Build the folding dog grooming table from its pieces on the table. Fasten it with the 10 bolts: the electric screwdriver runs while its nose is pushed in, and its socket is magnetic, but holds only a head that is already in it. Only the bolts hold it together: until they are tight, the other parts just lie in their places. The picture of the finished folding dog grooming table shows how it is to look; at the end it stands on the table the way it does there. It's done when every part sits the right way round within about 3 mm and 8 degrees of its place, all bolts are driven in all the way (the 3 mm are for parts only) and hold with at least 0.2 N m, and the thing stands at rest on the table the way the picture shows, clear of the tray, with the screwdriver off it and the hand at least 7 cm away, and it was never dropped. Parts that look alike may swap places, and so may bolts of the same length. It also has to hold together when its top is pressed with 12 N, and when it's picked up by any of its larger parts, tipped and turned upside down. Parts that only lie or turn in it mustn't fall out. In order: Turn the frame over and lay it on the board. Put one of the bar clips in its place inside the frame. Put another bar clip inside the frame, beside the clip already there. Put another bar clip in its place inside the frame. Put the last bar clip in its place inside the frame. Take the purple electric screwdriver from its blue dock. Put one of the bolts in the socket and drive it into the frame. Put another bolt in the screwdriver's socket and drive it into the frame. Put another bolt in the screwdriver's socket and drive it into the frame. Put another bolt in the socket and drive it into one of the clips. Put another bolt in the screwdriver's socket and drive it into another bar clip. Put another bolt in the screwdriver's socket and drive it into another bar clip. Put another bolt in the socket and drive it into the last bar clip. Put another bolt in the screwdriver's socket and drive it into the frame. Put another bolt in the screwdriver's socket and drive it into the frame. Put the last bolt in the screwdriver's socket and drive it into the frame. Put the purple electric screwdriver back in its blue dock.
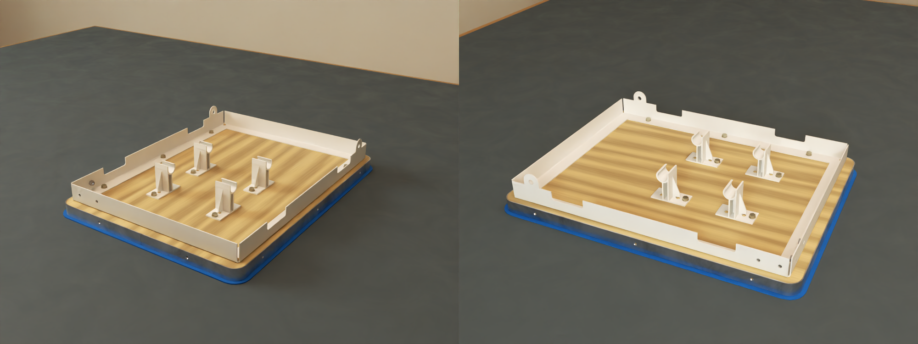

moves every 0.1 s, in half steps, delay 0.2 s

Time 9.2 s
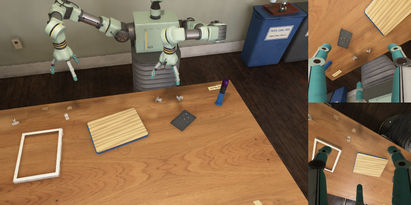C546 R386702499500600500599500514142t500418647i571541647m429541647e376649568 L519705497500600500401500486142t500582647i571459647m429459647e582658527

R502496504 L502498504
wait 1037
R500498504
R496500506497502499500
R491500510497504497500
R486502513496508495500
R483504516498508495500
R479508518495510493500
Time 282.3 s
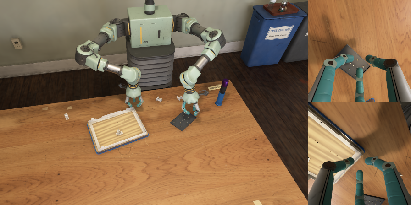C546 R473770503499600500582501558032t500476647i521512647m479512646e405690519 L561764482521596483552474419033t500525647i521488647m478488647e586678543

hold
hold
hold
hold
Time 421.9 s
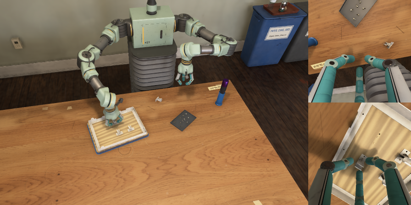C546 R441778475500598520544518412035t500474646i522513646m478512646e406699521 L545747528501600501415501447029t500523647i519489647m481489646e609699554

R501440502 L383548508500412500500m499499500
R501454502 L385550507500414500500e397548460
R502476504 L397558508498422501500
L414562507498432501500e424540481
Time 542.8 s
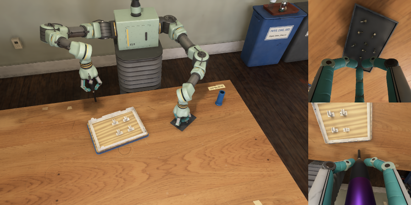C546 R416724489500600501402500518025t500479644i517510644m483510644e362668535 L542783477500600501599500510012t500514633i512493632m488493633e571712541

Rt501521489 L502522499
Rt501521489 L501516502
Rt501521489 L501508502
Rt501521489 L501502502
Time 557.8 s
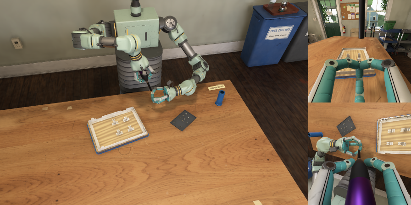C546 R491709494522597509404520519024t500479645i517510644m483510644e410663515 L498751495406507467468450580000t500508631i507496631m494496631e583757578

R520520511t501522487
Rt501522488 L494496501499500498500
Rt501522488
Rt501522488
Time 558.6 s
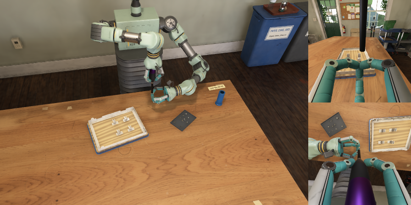C546 R499713497498600501401498517024t500479645i517510644m483510644e433655519 L498751496406507467468450580000t500508631i507496631m494496631e584757578

Rt501522488
Rt501522488
Rt501522488
Rt501522488
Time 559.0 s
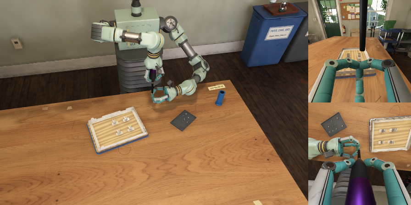C546 R499713497498600501401498517024t500479645i517510644m483510644e433655519 L498751496406507467468450580000t500508631i507496631m494496631e584757578

Rt501522488m528486481
Rt501522488
Rt501522488
Rt501522488
Rt501522488
Rt501522488i468479473
Rt501522488
Rt501522488
Rt501522488i468479472
Rt501522488
Rt501522488
Rt501522488
Rt501522488
Rt501522488
Rt501522488
Rt501522488
Rt501522488
Rt501522487
Rt501522487
Rt501522487
Rt501522488
Rt501522488
Rt501522488
Rt501522487
Rt501522487
Rt501522487
Rt501522487
Rt501522488
Rt501522488
Rt501522487
Rt501522487
Rt501522487
Rt501522487
Rt501522487
Rt501522488
Rt501522488
Rt501522487
Rt501522487
Rt501522487
Rt501522487
Rt501522487
Rt501522487
Rt501522487
Rt501522487
Rt501522488
Rt501522488
Rt501522488
Rt501522488
Rt501522488
Rt501522488
Rt501522488
Rt501522488
Rt501522488
Rt501522488
Rt501522488
Rt501522488
Rt501522488m527486482
Rt501522488i468478472
Rt501522488
Rt501522488
Rt501523488
Rt501523488
Rt501523488
Rt501523487
Rt501523487
Rt501523487
Rt501523487
Rt501523487
Rt501523487
Rt501523487
Rt501523487
Rt501523487
Rt501523487m527487482
Rt501523487
Rt501523487
Rt501523487
Rt501523487
Rt501523487
Rt501523487
Rt501523487
Rt501523487
Rt501523487
Rt501523487
Rt501523487
Rt501523487
Rt501523487
Rt501523487
Rt501523487
Rt502523487
Rt502523487
Rt502523487
Rt502523487
Rt502523487
Rt502523487
Rt502523487
Rt502523487
Rt502523487
Rt502523487
Rt502523487
Rt502523487
Rt502523487
Rt502523487
Rt502523487
Rt502523487
Rt502523487
Rt502523487
Rt502523487
Rt502523487
Rt502523487
Rt502523487
Rt502523487
Rt502523487i467479472
R497502503t502523487
R497512503500502500500t502523487i468479472
R497516503t502523487
R496512502t502523487
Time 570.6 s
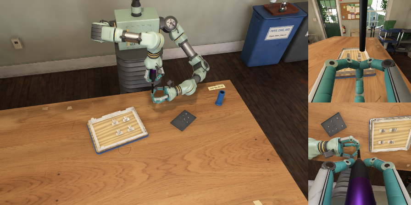C546 R499713497498600500401498517024t500479644i517510644m483510644e433655519 L498751496406507467468450580000t500508631i507496631m494496631e584757578

Rt502523487
Rt502523487
Rt502523487
Rt502523487
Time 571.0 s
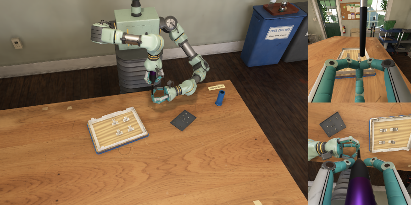C546 R499716497498600501402498518024t500479644i517510644m483510644e433657518 L498751496406507467468450580000t500508631i507496631m494496631e584757578

Rt502523487
Rt502523487
Rt502523487
Rt502523487
Rt502523487
Rt502523487
Rt502523487
Rt502523487
Rt502523487
Rt502523487
Rt502523487
Rt502523487
Rt502523487
Rt502523487
Rt502523487
Rt502523487
Rt502523487
Rt502523487
Rt502523487
Rt502523487
Rt502523487i468479473
Rt502523487
Rt502523487
Rt502523487
Rt502523487m526487483
Rt502523487
Rt502523487i468479472
Rt502523487
Rt502523487
Rt502523487
Rt502523487
Rt502523487
Rt502523487
Rt502523487
Rt502523487
Rt502523487
Rt502523487
Rt502523487
Rt502523487
Rt502523487
Rt502523487
Rt502523487
Rt502523487
Rt502523487
Rt502523487
Rt502523487
Rt502523487
Rt502523487
Rt502523487
Rt502523487
Rt502523487
Rt502523487
Rt502523487
Rt502523487
Rt502523487
Rt502523487i468478473
Rt502524486
Rt502524486
Rt502523486
Rt502523487
Rt502523487
Rt502523487
Rt502523487i468479473
Rt502523487
Rt502523487
Rt502523486
Rt502523486
Rt502523486
Rt502523486
Rt502523487i468478472
R498496501t502523487
R498502496t502523487
R499506494t502523487i468479473
R498508495t502523487
R497506499t502523487
R496510502t502523487i468478472
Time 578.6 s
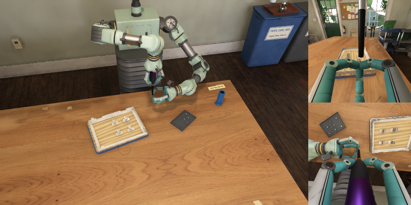C546 R499716496498600501402498518024t500479644i517510644m483510644e433657518 L498751496406507467468450580000t500508631i507496631m494496631e584757578

R495512504t502523487
Rt502523487
Rt502523487i468479473
R499496503t502523487 L499496503
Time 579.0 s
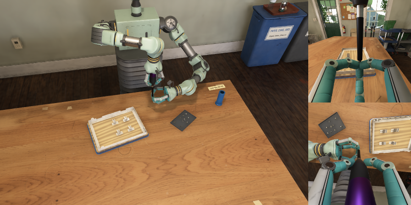C546 R499719496498600501402498518024t500479644i517510644m483510644e433659517 L498751496406507467468450580000t500508631i507496631m494496631e584757578

Rt502523487
Rt502523487i468478472
Rt502523487
Rt502523487 L496496502
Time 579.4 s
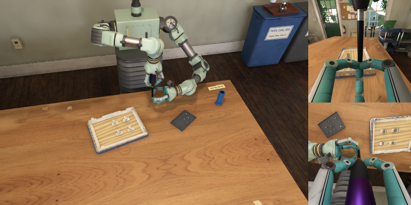C546 R499719496498600501402498518024t500479644i517510644m483510644e433659517 L498751496406507467468450580000t500508631i507496631m494496631e584757578

Rt502523487i468479473
Rt502523487
Rt502523487
Rt502523486
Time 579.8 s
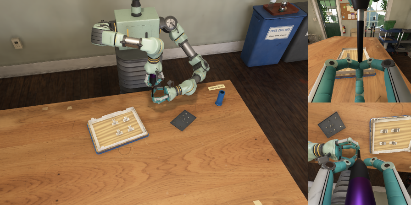C546 R499719496498600501402498518024t500479644i517510644m483510644e433659517 L498751496406507467468450580000t500508631i507496631m494496631e584757578

Rt502523486
Rt502523487
Rt502523487
R496494502t502523487
Rt502523487
Rt502523487i468478472
Rt502523487
R496496502t502523487
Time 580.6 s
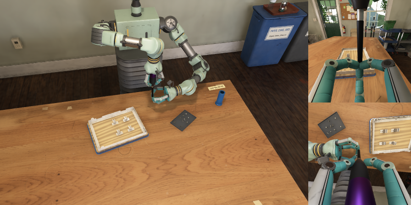C546 R499719496498600501402497518024t500479644i517510644m483510644e433659517 L498751496406507467468450580000t500508631i507496631m494496631e584757578

R496498502t502523487i468479473
Rt502523487
Rt502523487
Rt502523487
Rt502523487i468478472
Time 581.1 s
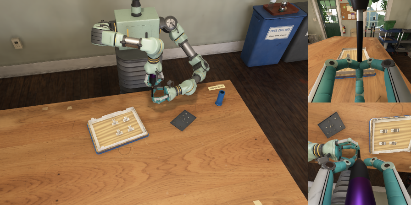C546 R499719496498600501402498518024t500479644i517510644m483510644e433659517 L498751496406507467468450580000t500508631i507496631m494496631e584757578

Rt502523487
Rt502523487i468478473
Rt502523487
Rt502523487
Rt502523487
Rt502523487
Rt502523487
Rt502523487
Rt502523487
Rt502523487
R495496502t502523487
Rt502523487
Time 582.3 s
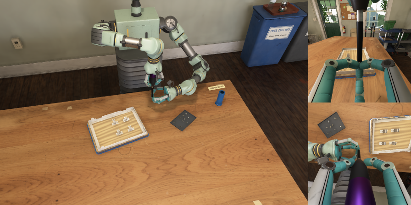C546 R499720496498600501402498518024t500479644i517510644m483510644e433659517 L498751496406507467468450580000t500508631i507496631m494496631e584757578

Rt502523487
Rt502523487
R499492503t502523487
R499486503t502523487
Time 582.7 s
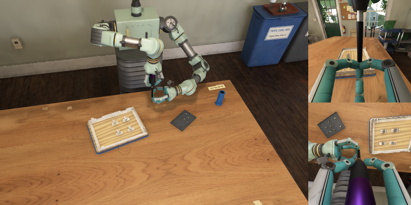C546 R499720496498600501402498518024t500479644i517509644m483509644e432659517 L498751496406507467468450580000t500508631i507496631m494496631e584757578

R499482503t502523487
R497478503t502523487
R496478506t502523487
R495480509t502523487
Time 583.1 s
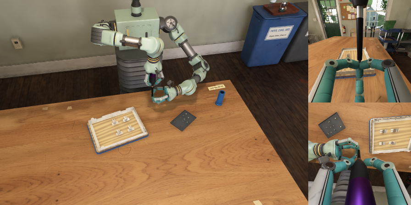C546 R499718496498600501402498518024t500479644i517510644m483510644e433659517 L498751496406507467468450580000t500508631i507496631m494496631e584757578

R496482511t502523487
R496486511t502523487
Rt502523487
R496494506t502523487
